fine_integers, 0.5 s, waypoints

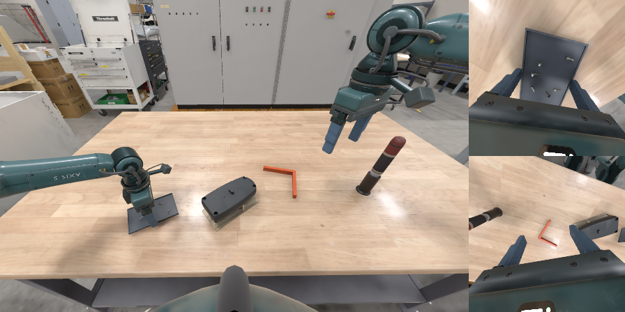R 449 -251 1048, 0 0 -100, -50 87 0, 87. L 442 271 782, -1 0 -100, -88 -47 1, 96. Base. Head 0 39. Camera 116 0 1273, 78 0 -63, 0 -100 0
44930,-25085,104834,-8035,30335,-18,8653,44247,27132,78151,26878,-16167,-74,9578,0,0,0,2,6789

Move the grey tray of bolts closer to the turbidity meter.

44886,-25101,104848,-8034,30331,-13,8653,44283,27089,77564,26890,-16156,-56,7997,2,-1,0,-5,6788
